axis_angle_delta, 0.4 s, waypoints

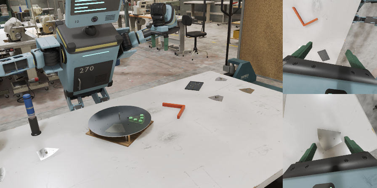R 426 -673 43, 0 0 -100, -51 -86 0, 92. L 411 305 317, 0 0 -100, -100 0 0, 110. Base. Camera 1600 -548 645, -79 47 -39, 53 84 -6

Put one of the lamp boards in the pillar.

right position: 0.1 -0.1 -2.5; rotation: -0.43 -0.90 -0.03 0.1
left position: 0.0 0.0 0.0
base: 0.0 0.0 0.0
